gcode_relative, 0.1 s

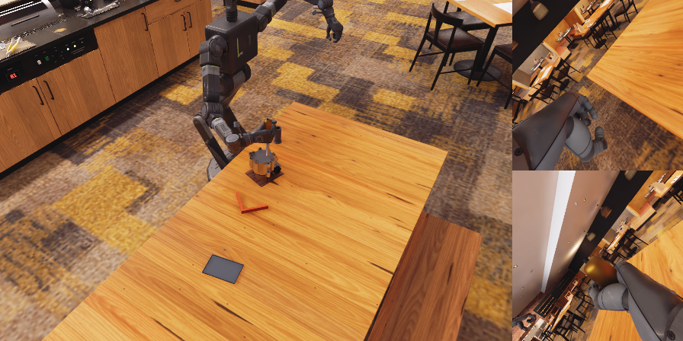R 505 -387 314, -1 100 9, 100 0 8, 0, tips 35 64 102, 20 37 68, 5 36 67, -9 33 63, -22 32 60. L 428 395 398, 0 0 -100, -94 34 0, 7, tips 18 -31 106, 18 -63 108, 6 -44 74, -10 -40 66, -21 -39 60. Base. Camera 1278 -1679 1383, -42 61 -67, 83 55 -2

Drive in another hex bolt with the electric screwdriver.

T1 G91 G1 X6.3 Y1.0 Z-3.3
T2 G91 G1 X0.4 Y0.2 Z-0.2 A0.0 B0.0 C0.0 S6.7
